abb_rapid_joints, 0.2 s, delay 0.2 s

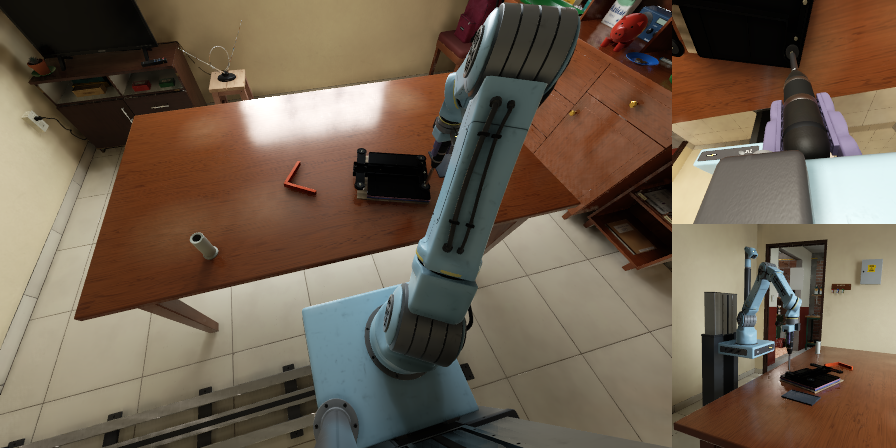R joints 30 36 -2 96 -13 56 -48, 520 -277 218, 1 0 -100, 0 -100 0, 33. Torso joints 536. Base. Camera 8 168 750, 52 -13 -84, -24 -97 0
MoveAbsJ [29.7,35.6,-2.2,95.9,-12.7,56.2,-48.2], vmax, fine, tool0;
g_MoveTo 32.8;
Set_torso [536.4];
Set_base [0.0,0.0,0.0];

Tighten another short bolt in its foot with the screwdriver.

MoveAbsJ [29.7,35.7,-2.2,96.1,-12.5,55.6,-48.1], vmax, fine, tool0;
g_MoveTo 0.0;
Set_base [0.0,0.1,0.0];
